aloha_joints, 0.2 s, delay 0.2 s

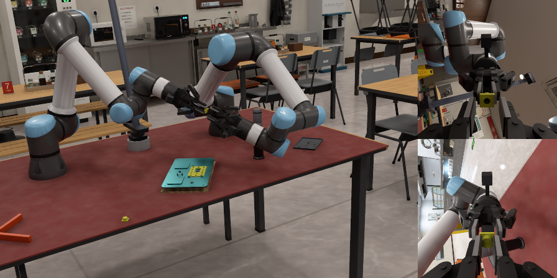R joints 45 17 125 207 95 87, 419 103 1007, 69 58 -43, -27 -34 -90, 14. L joints 1 48 80 6 53 -117, 463 138 981, -68 -59 44, 26 36 90, 29. Camera 1955 -729 1427, -83 47 -30, 50 86 -6
[0.010, 0.846, 1.400, 0.097, 0.928, -2.034, 0.34, 0.787, 0.296, 2.188, 3.611, 1.652, 1.523, 0.16]

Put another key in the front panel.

[0.018, 0.828, 1.423, 0.095, 0.915, -2.044, 0.35, 0.788, 0.296, 2.188, 3.611, 1.652, 1.523, 0.11]
